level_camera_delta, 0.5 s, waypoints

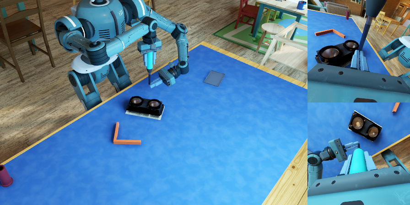R -9 802 1250, 1 100 -2, -90 0 -43, 34. L 2 950 1255, -85 27 -45, -46 0 89, 2. Base. Camera 1056, 1 65 76, 100 -2 0

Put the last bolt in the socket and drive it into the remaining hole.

R501500501500553500466 L500499500500500500501 B500500500
